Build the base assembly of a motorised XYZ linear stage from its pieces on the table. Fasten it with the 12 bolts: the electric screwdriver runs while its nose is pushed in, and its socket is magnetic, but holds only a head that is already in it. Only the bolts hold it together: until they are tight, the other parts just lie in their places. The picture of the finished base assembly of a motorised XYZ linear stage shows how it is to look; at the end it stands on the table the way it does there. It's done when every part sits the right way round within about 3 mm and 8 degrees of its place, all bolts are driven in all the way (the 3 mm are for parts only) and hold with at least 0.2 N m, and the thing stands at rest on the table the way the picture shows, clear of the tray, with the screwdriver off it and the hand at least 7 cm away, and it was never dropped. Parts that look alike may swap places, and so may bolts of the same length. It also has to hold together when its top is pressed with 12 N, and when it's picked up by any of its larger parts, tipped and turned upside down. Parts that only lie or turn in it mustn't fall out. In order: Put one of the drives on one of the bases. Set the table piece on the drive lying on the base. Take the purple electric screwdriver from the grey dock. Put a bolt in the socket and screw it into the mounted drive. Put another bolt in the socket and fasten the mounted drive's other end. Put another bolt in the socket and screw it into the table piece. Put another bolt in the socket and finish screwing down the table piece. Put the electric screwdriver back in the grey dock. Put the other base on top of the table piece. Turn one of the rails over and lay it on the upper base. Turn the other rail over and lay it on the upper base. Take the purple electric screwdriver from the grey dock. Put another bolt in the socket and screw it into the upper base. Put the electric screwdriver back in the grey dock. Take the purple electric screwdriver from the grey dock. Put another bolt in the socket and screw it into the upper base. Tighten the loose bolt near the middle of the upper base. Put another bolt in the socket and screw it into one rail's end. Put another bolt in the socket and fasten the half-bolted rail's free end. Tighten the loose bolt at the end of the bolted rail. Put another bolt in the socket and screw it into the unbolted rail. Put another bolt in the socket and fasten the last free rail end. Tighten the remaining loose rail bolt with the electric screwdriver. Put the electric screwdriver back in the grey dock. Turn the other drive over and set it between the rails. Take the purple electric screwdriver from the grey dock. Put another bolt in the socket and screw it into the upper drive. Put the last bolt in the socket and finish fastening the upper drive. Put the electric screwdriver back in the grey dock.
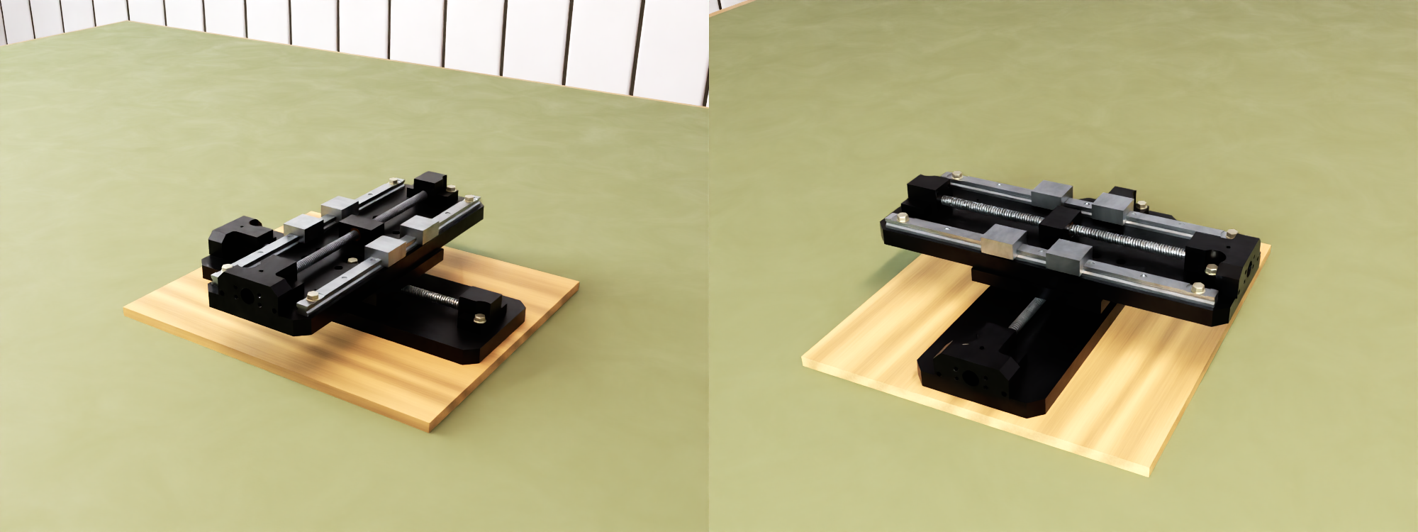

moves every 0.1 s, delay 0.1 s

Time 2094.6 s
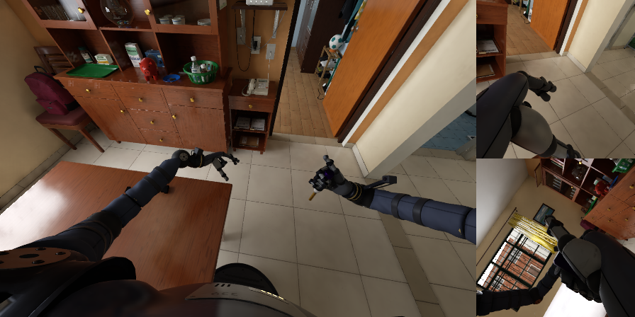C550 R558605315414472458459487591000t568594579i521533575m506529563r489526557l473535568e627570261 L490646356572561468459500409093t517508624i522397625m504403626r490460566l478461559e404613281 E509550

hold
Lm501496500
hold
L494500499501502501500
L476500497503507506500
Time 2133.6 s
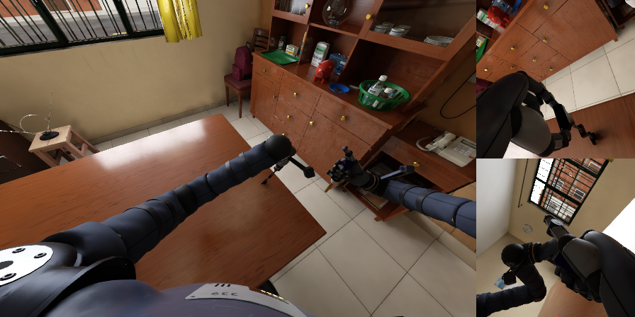C550 R577604324414472458459488591000t568594579i521533575m506529563r489526557l473535568e625572265 L540623346493599510434503425022t515478624i514428625m506455563r490457556l478458551e458610300 E509550

L503498498485492481500t500493499e483502502
L503498498485493481500t500492499e480501503
L498498500486493481500e475500503
L492499503486493482500e470499503
L485500508489494486500e470499502
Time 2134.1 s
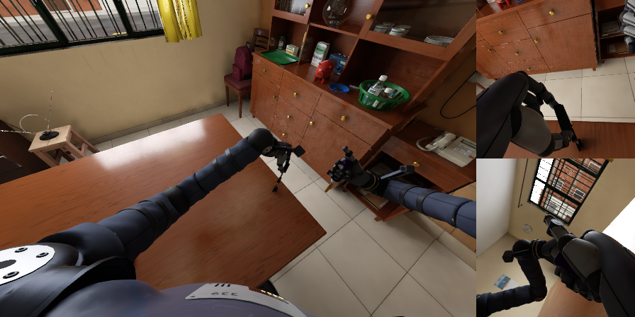C550 R577604324414472458459488591000t568594579i521533575m506529563r489526557l473535568e625572265 L543622344528595484446502416022t515479624i514429625m506455563r490457556l478458551e449611301 E509550

L478502513
L474503514i502508498
L474504514t500492498e484503496
L473504515500500500500
L473506515
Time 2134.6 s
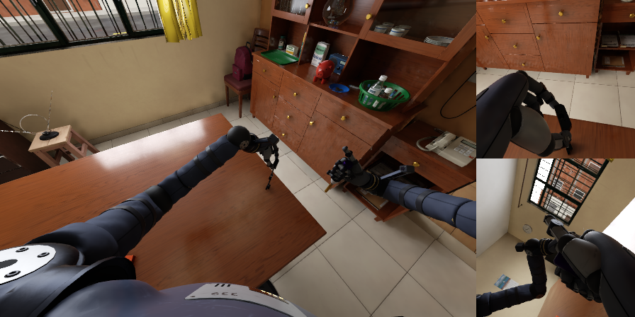C550 R577604324414472458459488591000t568594579i521533575m506529563r489526557l473535568e625572265 L532623350541588477451500413022t515479624i515429625m506455563r490457556l478458551e436611300 E509550

L472508517
R500500500 L471509519i500507499
L470511519
L469514519t500491499
L467516518
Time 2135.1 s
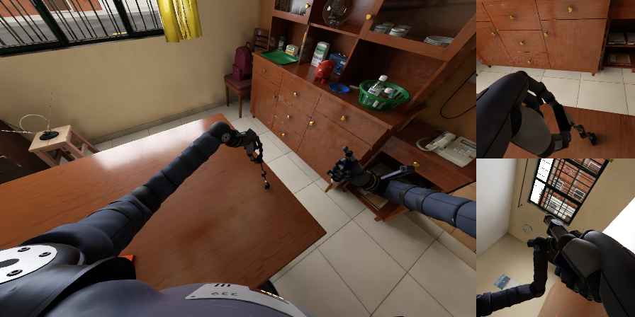C550 R577604324414472458459488591000t568594579i521533575m506529563r489526557l473535568e625572265 L519626359541588477451500413022t515479624i515429625m506455563r490457556l478458551e427610300 E509550

L466519518
L467523517
L469526515
L474528513
L478528512
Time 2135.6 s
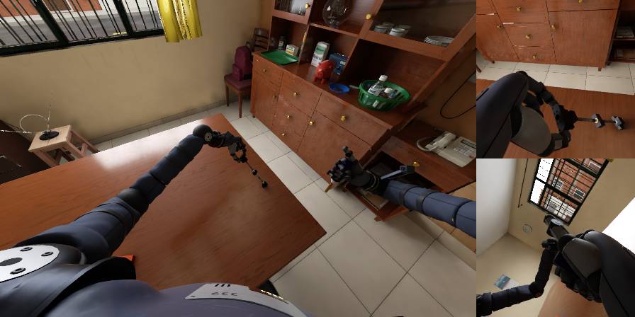C550 R577604324414472458459488591000t568594579i521533575m506529563r489526557l473535568e625572265 L500638369541588477451500413022t515479624i515428625m506455563r490457556l478458551e419610297 E509550

L483526510
L486523508
L490521505
L492519504
L494516502t501492499
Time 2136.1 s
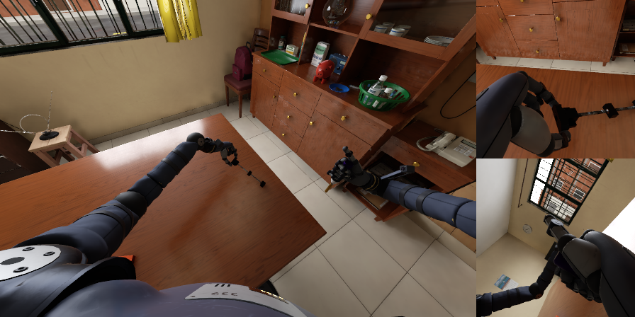C550 R577604324414472458459488591000t568594579i521533575m506529563r489526557l473535568e625572265 L491652374541588477451500413022t515479624i515428625m506455563r490457556l478458551e418611295 E509550

L496513501
L497510500
L498509500
L498510500
L498510501
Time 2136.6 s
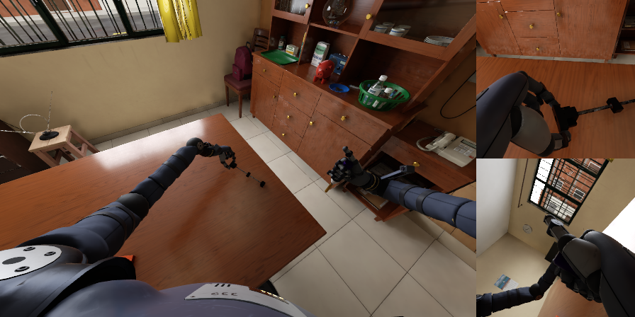C550 R577604324414472458459488591000t568594579i521533575m506529563r489526557l473535568e625572265 L489659375541588477451500413022t515479624i515428625m506455563r490457556l478458551e420612295 E509550

L498510501
L499509501
L499509500
L499509500
L498509500
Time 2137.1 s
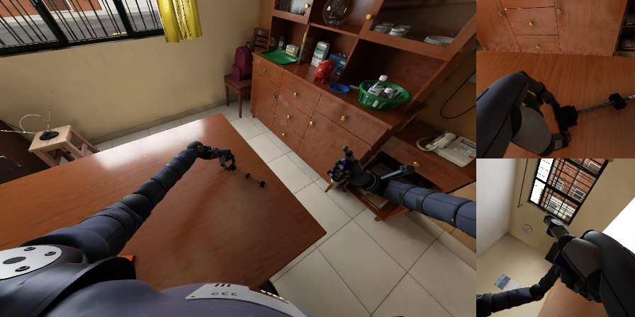C550 R577604324414472458459488591000t568594579i521533575m506529563r489526557l473535568e625572265 L488664375541588477451500413022t515479624i515428625m506455563r490457556l478458551e422613294 E509550

L498509501
L498507501
hold
hold
hold
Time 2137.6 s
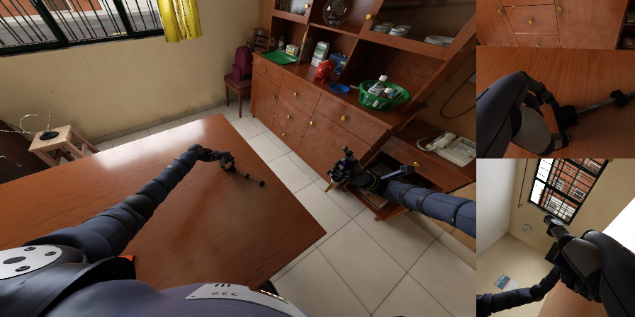C550 R577604324414472458459488591000t568594579i521533575m506529563r489526557l473535568e625572265 L487668375541588477451500413022t515479624i515428625m506455563r490457556l478458551e423613294 E509550

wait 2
Lt500493499
Lt500497500i500503500
Lt500501500i500499500
Lt500502500i500498500
Lt500503500i500497500
Lt500504500i500496500
Lt500509500i500491500m500501504r500502502l500501501
Lt500513500i500486500m500502507r500502506l501502505
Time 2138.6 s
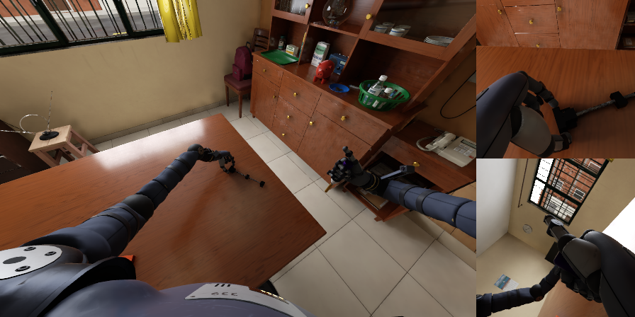C550 R577604324414472458459488591000t568594579i521533575m506529563r489526557l473535568e625572265 L487668375541588477451500413028t514483625i515425625m506455563r490457556l478458551e423613294 E509550

Lm500502507r500501505l500501504
Lm500500506r500500503l500501503
Lt501502500m500499505r500500502l501502503
Lr500500502l501502503
Lt500502500i500498500r500500502
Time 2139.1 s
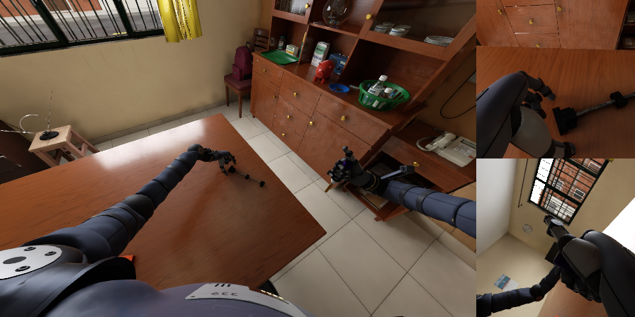C550 R577604324414472458459488591000t568594579i521533575m506529563r489526557l473535568e625572265 L487668375541588477451500413046t515495625i515411625m506457572r490459561l478461556e423613294 E509550

Lt500510500i500490500r500500502l500500502
Lt500516498i501485499r500500502
Li501487498r500500502
Lr500500502l500499501
hold
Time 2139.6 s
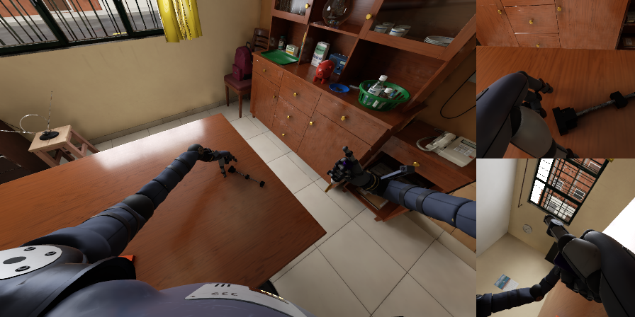C550 R577604324414472458459488591000t568594579i521533575m506529563r489526557l473535568e625572265 L487668375541588477451500413069t515510623i515396624m506456574r490459565l479462559e423613294 E509550

hold
Lt500501500
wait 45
L500495500
L500487500
L500480500
L499476500
